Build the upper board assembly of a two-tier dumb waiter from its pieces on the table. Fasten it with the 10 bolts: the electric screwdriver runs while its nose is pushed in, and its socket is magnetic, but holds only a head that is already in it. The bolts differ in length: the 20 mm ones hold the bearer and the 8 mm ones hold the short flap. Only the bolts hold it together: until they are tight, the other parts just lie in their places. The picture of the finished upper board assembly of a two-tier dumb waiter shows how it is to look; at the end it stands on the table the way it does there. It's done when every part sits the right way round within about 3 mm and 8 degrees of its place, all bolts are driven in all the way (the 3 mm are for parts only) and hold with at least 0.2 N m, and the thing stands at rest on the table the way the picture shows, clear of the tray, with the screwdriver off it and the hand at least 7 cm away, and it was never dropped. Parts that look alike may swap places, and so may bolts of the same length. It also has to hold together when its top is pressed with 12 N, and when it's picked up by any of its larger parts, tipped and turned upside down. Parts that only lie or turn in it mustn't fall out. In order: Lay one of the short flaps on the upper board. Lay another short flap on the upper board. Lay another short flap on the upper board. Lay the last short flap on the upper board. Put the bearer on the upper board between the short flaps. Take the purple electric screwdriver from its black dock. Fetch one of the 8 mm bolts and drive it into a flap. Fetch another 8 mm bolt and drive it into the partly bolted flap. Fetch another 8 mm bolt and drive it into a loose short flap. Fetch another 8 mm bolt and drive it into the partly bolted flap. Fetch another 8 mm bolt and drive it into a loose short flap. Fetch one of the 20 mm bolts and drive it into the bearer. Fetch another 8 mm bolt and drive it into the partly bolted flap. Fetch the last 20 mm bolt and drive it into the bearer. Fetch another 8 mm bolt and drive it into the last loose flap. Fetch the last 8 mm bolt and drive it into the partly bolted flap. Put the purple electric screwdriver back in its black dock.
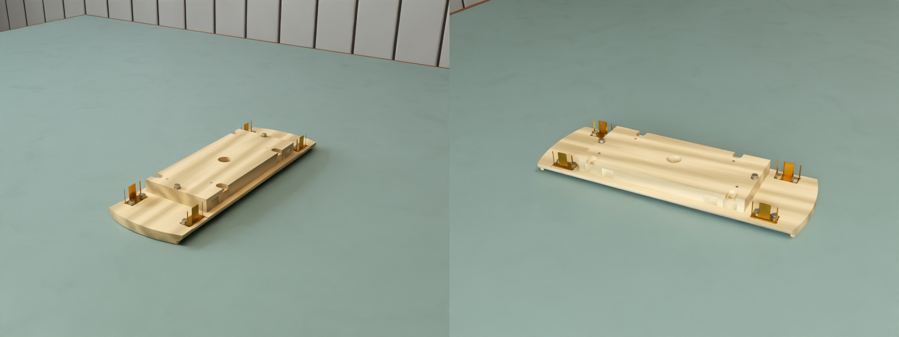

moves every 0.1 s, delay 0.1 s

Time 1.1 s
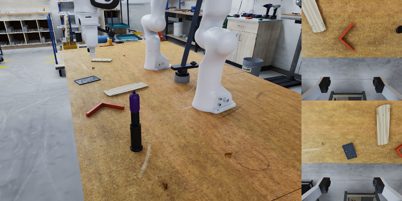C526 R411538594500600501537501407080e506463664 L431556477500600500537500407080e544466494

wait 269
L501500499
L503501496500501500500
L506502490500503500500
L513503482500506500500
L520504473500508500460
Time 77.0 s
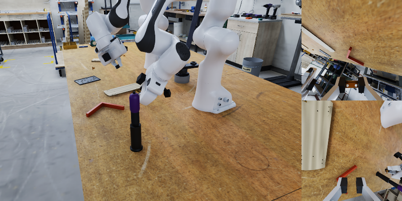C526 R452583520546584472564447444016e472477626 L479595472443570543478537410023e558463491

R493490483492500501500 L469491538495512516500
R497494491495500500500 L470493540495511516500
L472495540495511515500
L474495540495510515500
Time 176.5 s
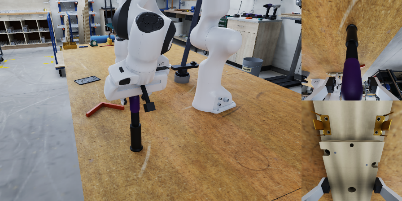C526 R455624548500600500443500582074e473484616 L480580412481591538411500455060e546468476

L500501499
hold
L500501500
hold
L500500500500500500460
L500500500500500500460
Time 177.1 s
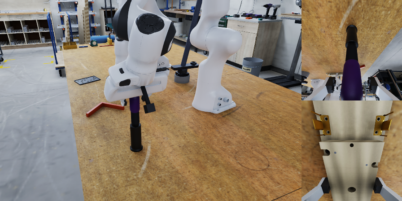C526 R455624548500600500443500582074e473484616 L480581412481591538411500455060e546468476

L500500500500500500460
L500500500500500500460
L500500500500500500466
hold
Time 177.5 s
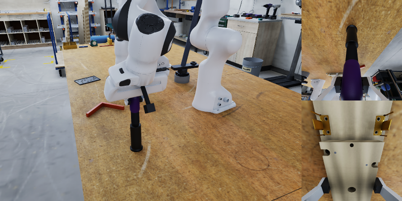C526 R455624548500600500443500582074e473484616 L480581412481591538411500455035e546468476

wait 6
L500499500
L500498500
L500495500
L500492500
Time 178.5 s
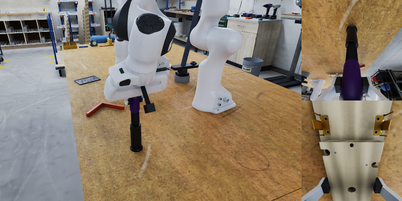C526 R455625548500600500443500582074e473484616 L480581412481591538411500455035e546468476

L500487500
L500481500
R501501499 L499477499
L499476499
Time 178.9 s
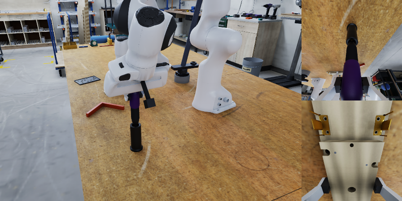C526 R455625548500600500443500582074e473484616 L480574412481591538411500455035e550466478

L499474499
R500501500 L500470499
L501469500
L502469501
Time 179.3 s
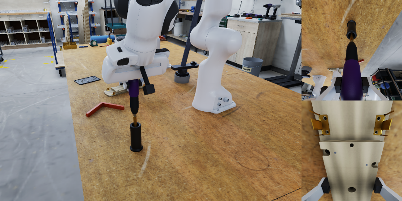C526 R456625548500600500443500582074e473484616 L480563412481591538411500455035e555465482

L502472501
L502475500
L502481499
L500487499
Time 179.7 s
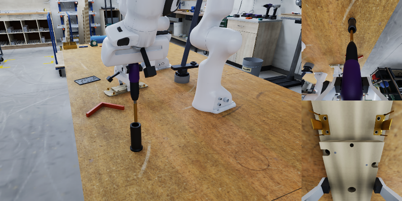C526 R456625548500600500443500582074e473484616 L481552412481591537411500455035e559464484

L499492500
hold
hold
hold
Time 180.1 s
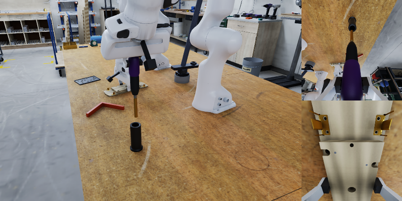C526 R456625548500600500443500582074e473484616 L481549412481591538411500455035e559464485

hold
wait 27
R500501500500500499514
hold
hold
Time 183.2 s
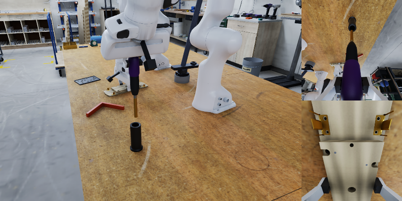C526 R456625548500600499443500582079e473484616 L481549412481591538411500455035e559464485

hold
hold
R500498500
R500496500
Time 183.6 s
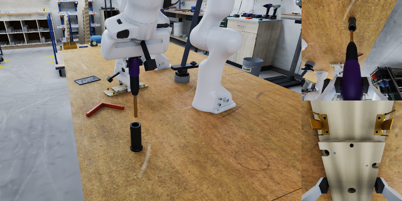C526 R456625548500600499443501582080e472484616 L481549412481591538411500455035e559464485

R500492500
R499490500500501500500
R496487501500503500500
R492486504500506500500
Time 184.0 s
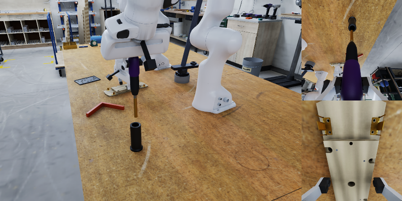C526 R455621548500600499445501583080e473482619 L481549412481591538411500455035e559464485

R483486509500512500500
R473486515501519500460
R463488521501525500460
R459489523500528500460
